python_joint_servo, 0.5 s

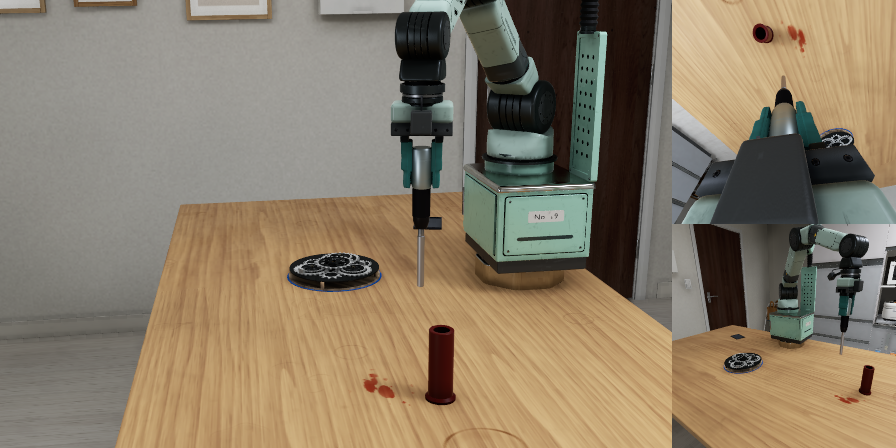R joints -44 39 18 75 -12 68 -12, 328 432 328, 0 -1 -100, 97 -26 0, 34. Camera 613 1656 594, -11 -96 -26, -99 12 -2
arm.servo_j([-0.764, 0.684, 0.320, 1.312, -0.216, 1.188, -0.210])
arm.gripper.move(0.034)

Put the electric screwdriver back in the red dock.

arm.servo_j([-0.936, 0.961, 0.304, 0.798, -0.248, 1.413, -0.156])
arm.gripper.move(0.000)
